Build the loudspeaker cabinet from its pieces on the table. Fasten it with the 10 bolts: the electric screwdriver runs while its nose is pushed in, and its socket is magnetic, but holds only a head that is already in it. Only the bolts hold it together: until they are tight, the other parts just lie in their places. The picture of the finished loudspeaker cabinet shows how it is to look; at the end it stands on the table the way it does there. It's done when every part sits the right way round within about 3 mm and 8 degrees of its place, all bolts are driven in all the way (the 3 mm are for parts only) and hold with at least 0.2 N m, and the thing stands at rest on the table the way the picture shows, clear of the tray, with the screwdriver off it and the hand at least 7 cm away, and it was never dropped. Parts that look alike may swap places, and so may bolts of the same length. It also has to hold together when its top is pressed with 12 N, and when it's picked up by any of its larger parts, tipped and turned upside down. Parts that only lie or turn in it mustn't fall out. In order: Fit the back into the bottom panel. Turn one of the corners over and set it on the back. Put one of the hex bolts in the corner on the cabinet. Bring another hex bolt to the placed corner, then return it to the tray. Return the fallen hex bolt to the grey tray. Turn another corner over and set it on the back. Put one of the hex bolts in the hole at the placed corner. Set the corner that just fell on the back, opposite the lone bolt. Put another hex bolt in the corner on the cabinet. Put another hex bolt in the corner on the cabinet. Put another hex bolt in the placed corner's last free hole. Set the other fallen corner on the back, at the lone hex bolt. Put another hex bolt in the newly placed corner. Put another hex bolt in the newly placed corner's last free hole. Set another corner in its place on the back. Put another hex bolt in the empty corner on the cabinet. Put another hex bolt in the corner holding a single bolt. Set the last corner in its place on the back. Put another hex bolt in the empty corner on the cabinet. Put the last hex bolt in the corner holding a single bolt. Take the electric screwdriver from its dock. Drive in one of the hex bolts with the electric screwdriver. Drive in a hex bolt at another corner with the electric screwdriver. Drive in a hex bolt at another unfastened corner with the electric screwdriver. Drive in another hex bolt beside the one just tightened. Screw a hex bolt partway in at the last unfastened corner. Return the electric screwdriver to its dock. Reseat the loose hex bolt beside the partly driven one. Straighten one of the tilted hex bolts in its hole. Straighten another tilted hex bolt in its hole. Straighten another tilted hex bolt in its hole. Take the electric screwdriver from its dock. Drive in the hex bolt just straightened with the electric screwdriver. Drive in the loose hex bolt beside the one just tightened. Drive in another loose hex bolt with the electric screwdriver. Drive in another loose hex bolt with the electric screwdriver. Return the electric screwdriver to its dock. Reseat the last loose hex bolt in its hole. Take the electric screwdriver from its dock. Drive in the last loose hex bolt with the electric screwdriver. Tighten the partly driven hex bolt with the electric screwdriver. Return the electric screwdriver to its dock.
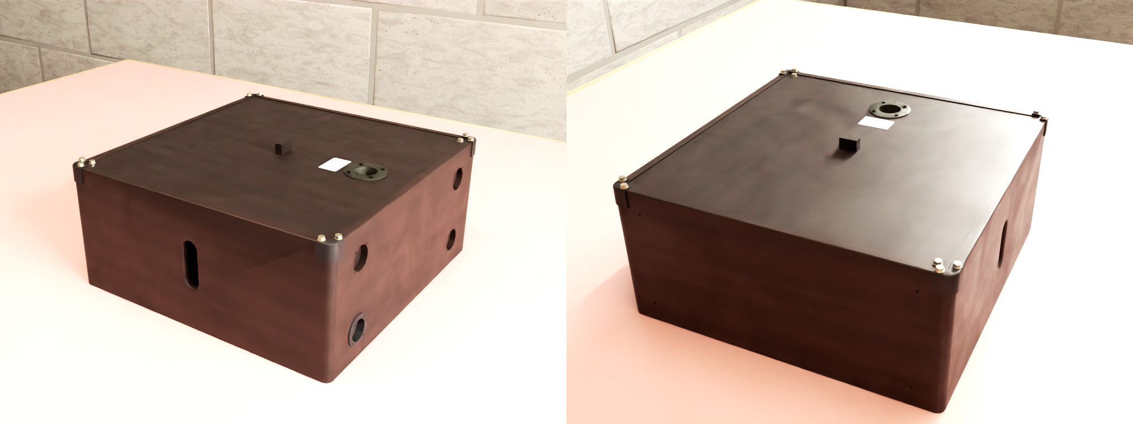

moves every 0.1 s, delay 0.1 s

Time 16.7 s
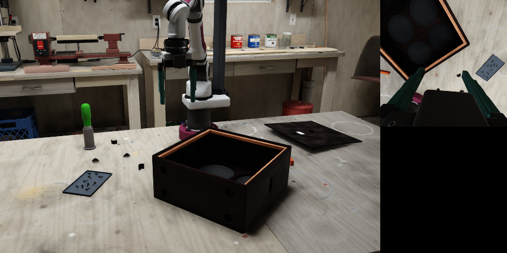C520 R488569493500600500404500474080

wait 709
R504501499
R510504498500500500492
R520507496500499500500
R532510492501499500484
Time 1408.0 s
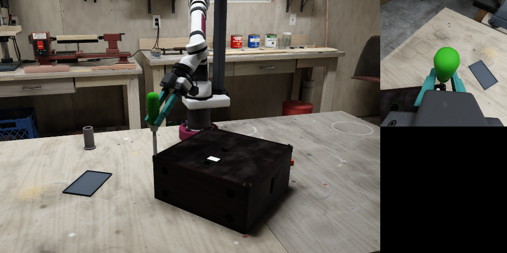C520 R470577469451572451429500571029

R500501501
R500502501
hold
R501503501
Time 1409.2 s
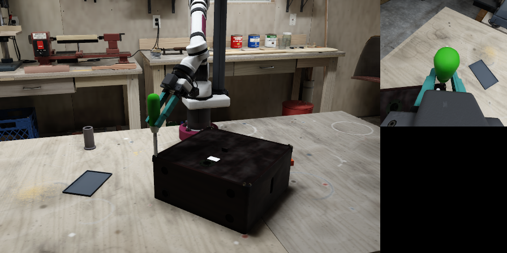C520 R471578469451571450429500571029

R499502500
hold
R500503500
hold
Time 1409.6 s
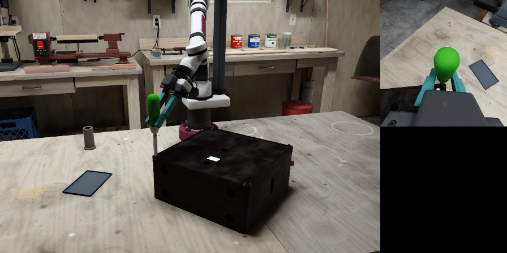C520 R471578469451572450429500571029

hold
hold
R500503500
hold
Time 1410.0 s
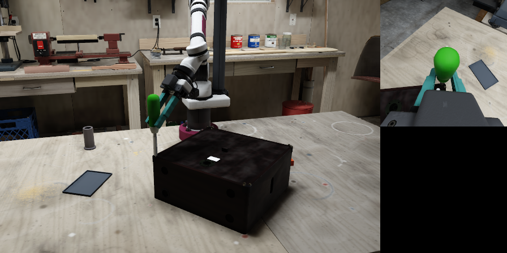C520 R471578469450571451429500571029

hold
R500503500
hold
hold
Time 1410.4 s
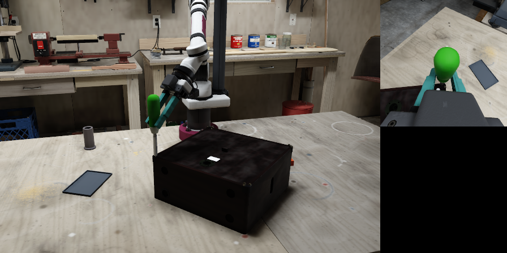C520 R471578469450571450429500571029

R499503500
hold
hold
hold
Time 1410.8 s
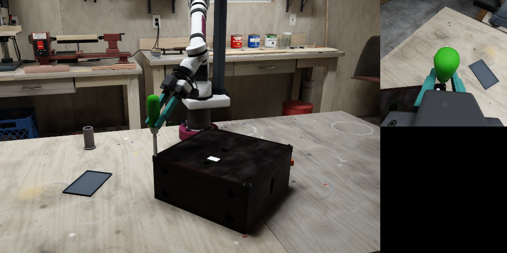C520 R471579469451571450429500571029

hold
R500503500
hold
R500503499
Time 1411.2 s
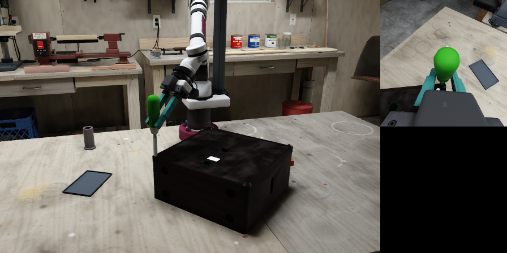C520 R471579469451571450429500571029

hold
hold
R500503500
hold
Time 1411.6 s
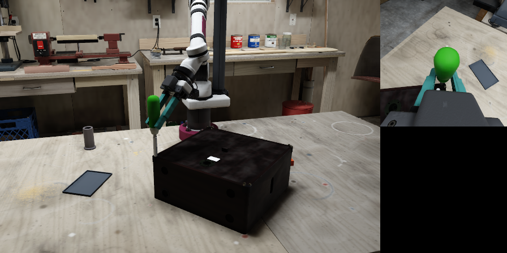C520 R471579469450571451429500571029

hold
hold
R500503499
hold
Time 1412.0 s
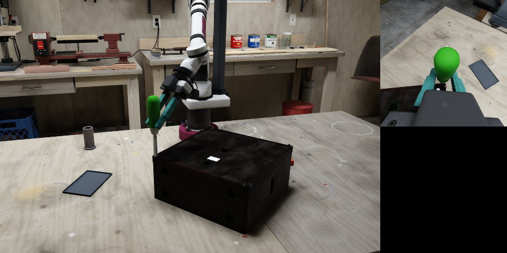C520 R471579469450571451429500571029

hold
R500503500
hold
hold
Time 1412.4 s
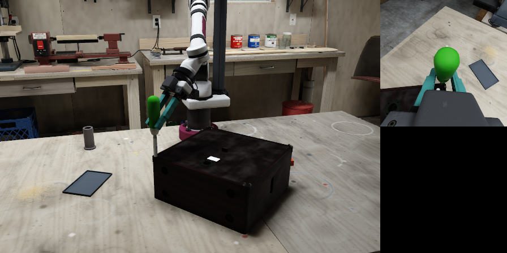C520 R471579469450571451429500571029

R500503499
hold
hold
hold
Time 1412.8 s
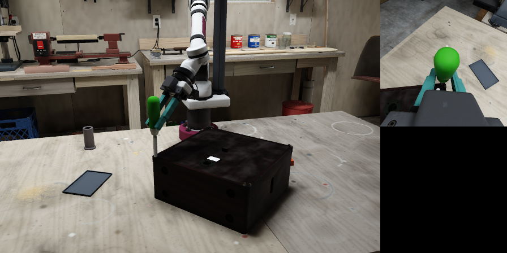C520 R471580469450571451429499571029

hold
hold
hold
hold
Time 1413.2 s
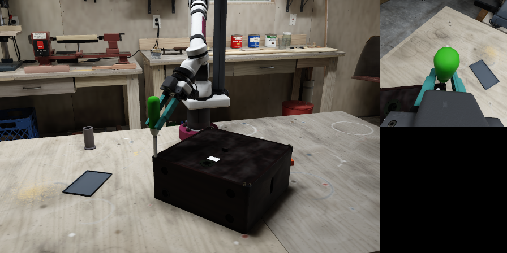C520 R471580469451571450429500570029

hold
hold
hold
hold
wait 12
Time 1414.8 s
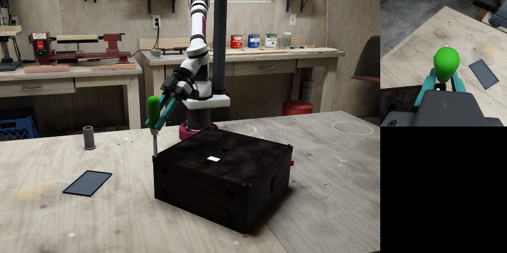C520 R471580469450571451429499571029

hold
hold
hold
hold
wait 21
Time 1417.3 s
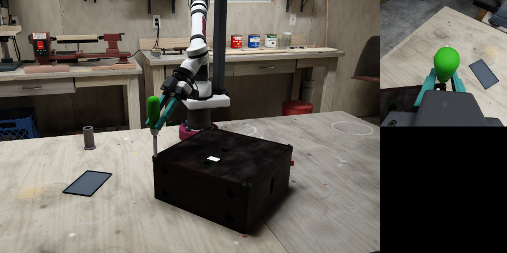C520 R471580469450571451429499571029

hold
hold
R500502500
R500499500
R500497500
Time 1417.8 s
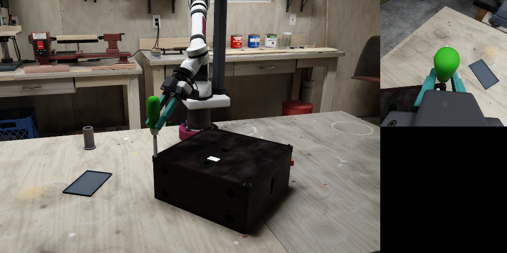C520 R471579469450571451429500571029

R499494500
R499490500
R500488500
R500491501
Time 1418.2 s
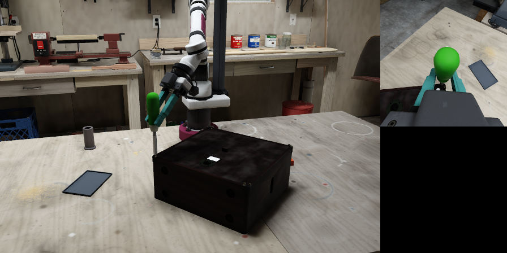C520 R470576469451572451429500571029

R499494504
R498497507
R498499507
R498500505
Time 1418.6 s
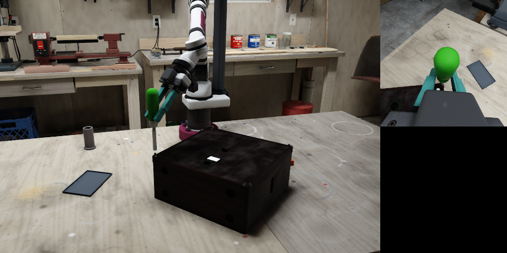C520 R470575471451571450429500571029

R499500503
hold
hold
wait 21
R500501501
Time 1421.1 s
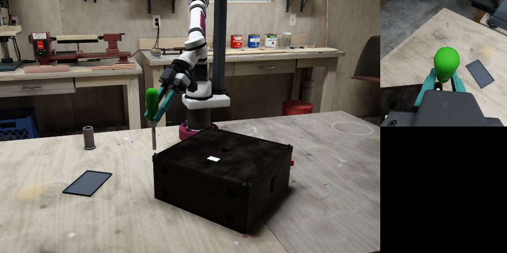C520 R470575472451572451429500571029

R500502501
R500503501
R501504501
R501504500
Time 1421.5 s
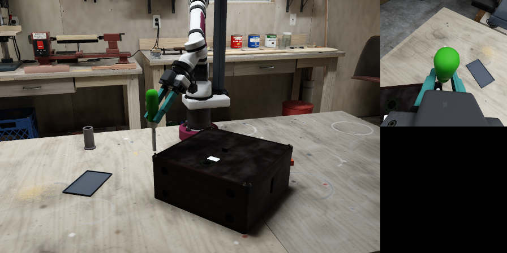C520 R469576473451572451429500571029

R501503500
R500503500
R500502501
R500502501
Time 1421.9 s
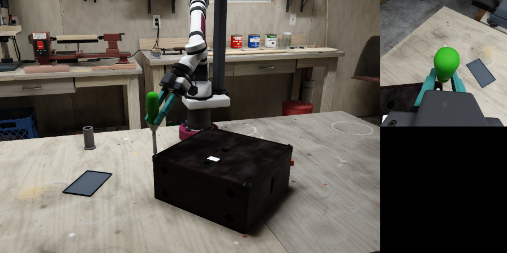C520 R470578473451572451429500571029

R500502500
hold
R500500500
hold
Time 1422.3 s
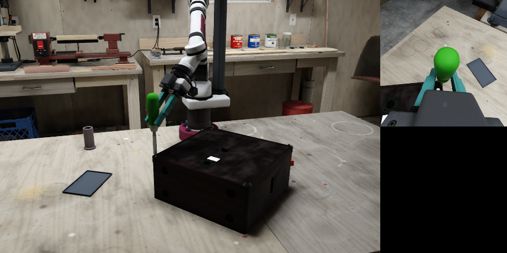C520 R470578473451572451429500571029

R500501500
R500502501
hold
R499503500
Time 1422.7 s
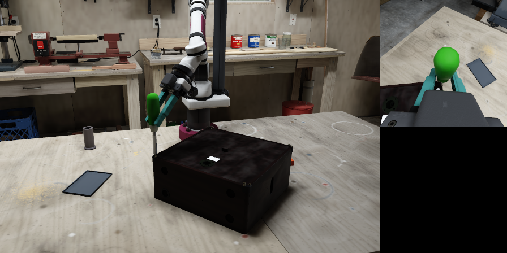C520 R470579473451571450429500571029

hold
hold
hold
R500503500
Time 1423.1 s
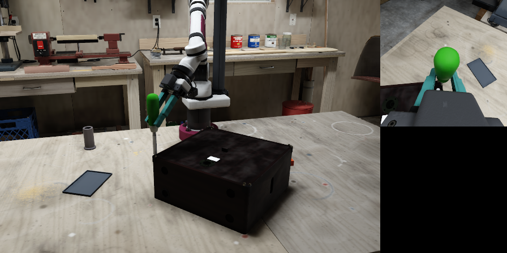C520 R470579473451572450429500571029

hold
hold
hold
R500503499
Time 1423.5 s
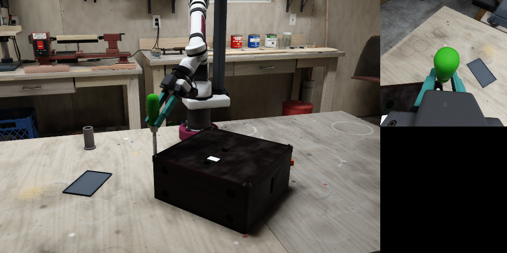C520 R470579473451571450429500571029

hold
hold
hold
hold
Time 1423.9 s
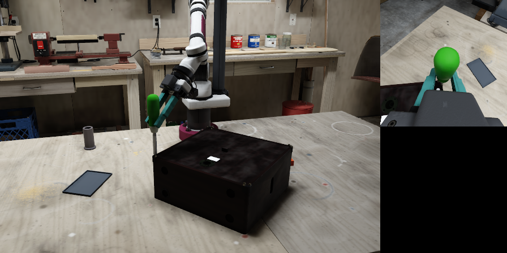C520 R470579473450572451429500571029

hold
R499503500
hold
hold
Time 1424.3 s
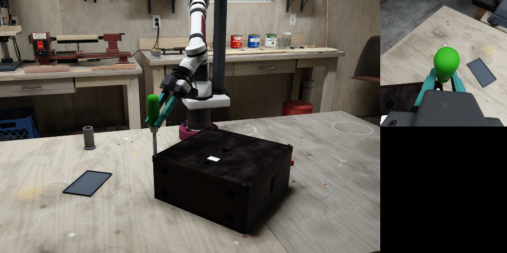C520 R470579473451572451429500571029

R500502500
hold
hold
hold
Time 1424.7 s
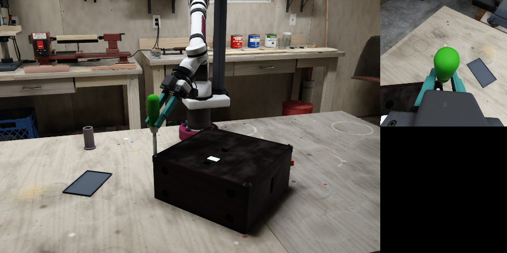C520 R470579473450571450429500571029

R499503500
hold
R500503500
hold
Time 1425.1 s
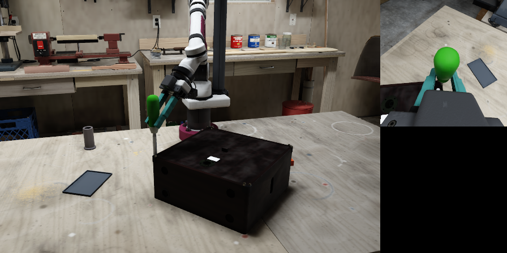C520 R470580473451572450428500570029

hold
hold
hold
hold
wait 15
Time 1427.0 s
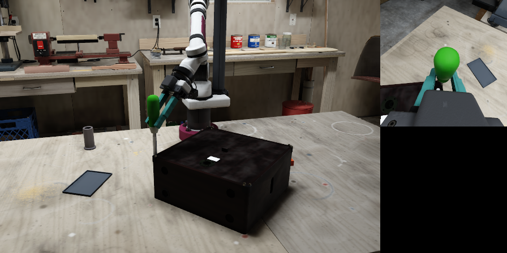C520 R470580473450571450429500571029

hold
hold
hold
hold
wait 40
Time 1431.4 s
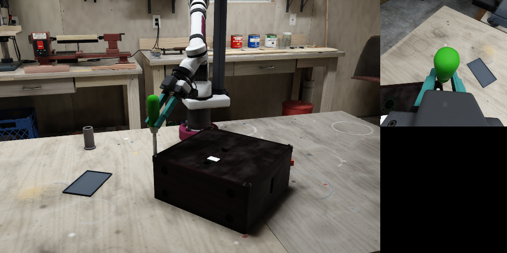C520 R470580473450571450429500571029

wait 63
R500502500
R500500500
R500498500
R500496500
R500493500
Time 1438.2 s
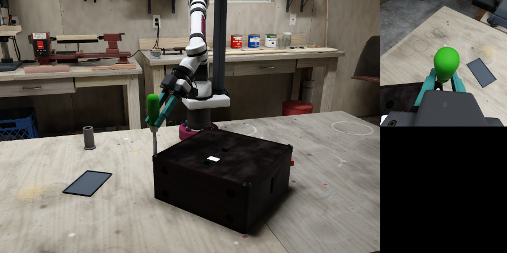C520 R470579473450571451429500571029

R500489500
R498489501500501500500
R491492505500504500500
R482496510500507500500
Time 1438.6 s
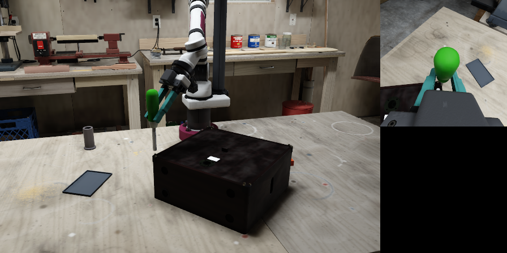C520 R469575473450572452430500572029

R472500518500512500500
R463503525500516500500
R459504529500518500500
R459505532501519500500
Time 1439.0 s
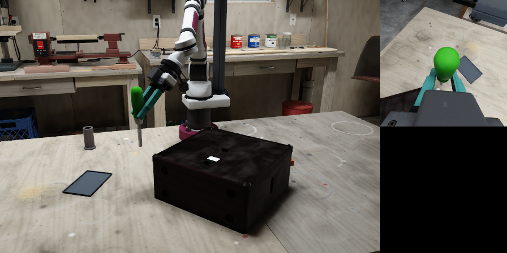C520 R456576482443572462445501583029

R460505533501519501500
R461505534500520501500
R461503535500520500500
R461502537501520500500
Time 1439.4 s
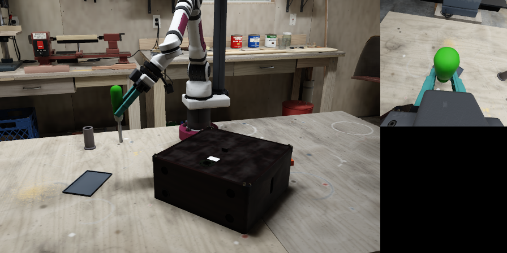C520 R438578496434573480471500596029

R462505540501520501500
R464507541500519501500
R467507543500519501500
R469506546501520501500
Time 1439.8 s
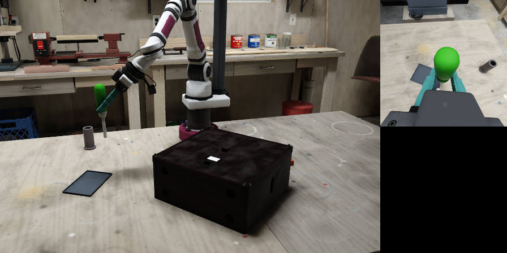C520 R422581513432573499499500600029

R469505546501520501500
R469505545501520501500
R471505545500519501500
R473505546500519501500
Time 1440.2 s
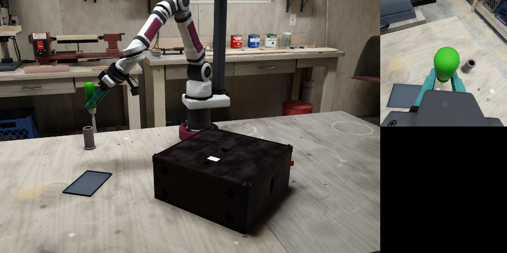C520 R408583533434573519528500596029

R477504547501520501500
R480504547501520501500
R481504547501519501500
R482505544501518501500
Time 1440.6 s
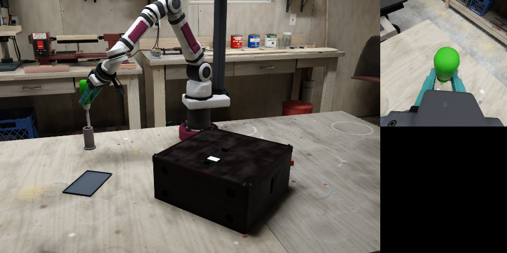C520 R398586553442572537554500584029

R487505536501515501500
R492506527501511501500
R496505515501506501500
R499504506
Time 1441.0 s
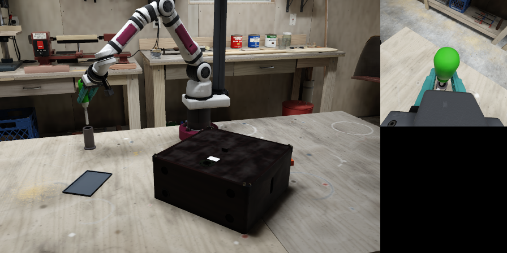C520 R393588567450572549569500572029

hold
R500500500
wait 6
R500500500
R500503500
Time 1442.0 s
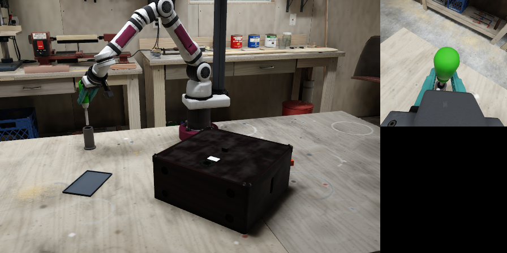C520 R393589568450571549570500571029

R500506500
R500510500
R500515500
R500521499
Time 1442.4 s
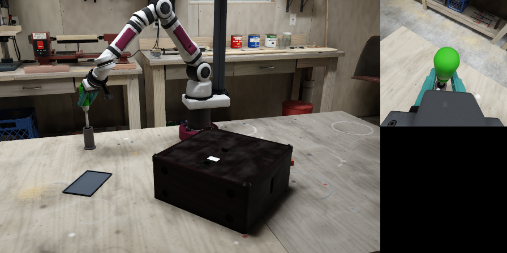C520 R393593568450571549570499571029

R500525499
R500528499500500500500
R500528500
R500524500
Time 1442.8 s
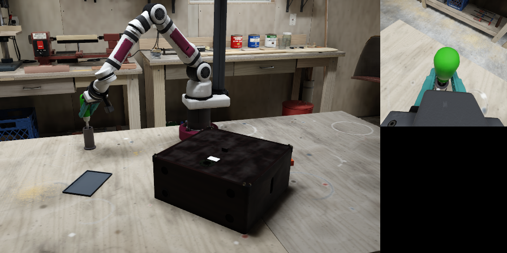C520 R393604568450571550570499571029

R500517499
R500511499
R501507500
R501504500
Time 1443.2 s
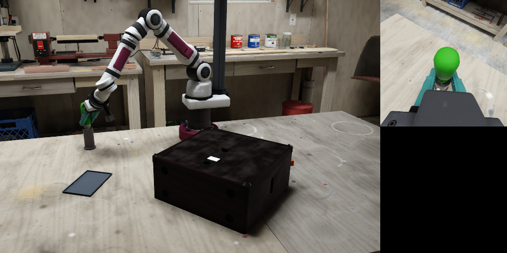C520 R393611568450571550570499571029

R500502500
hold
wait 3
R499500501500500500519
hold
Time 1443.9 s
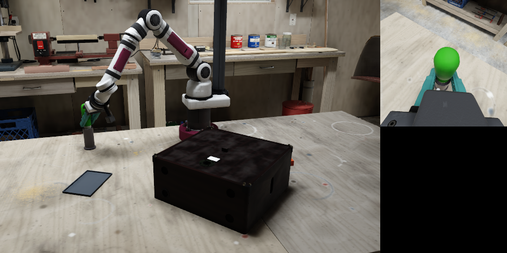C520 R393612568450571549570499571029

hold
hold
hold
hold
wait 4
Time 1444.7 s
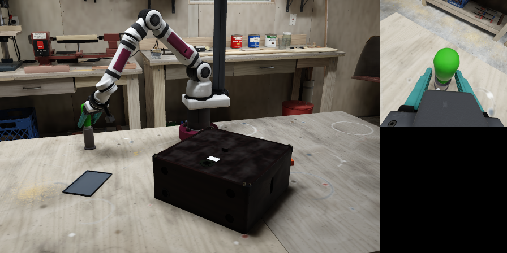C520 R393612568450571550570499571048

hold
R502498498
R505496495
R509493491
R511490489
R512488487
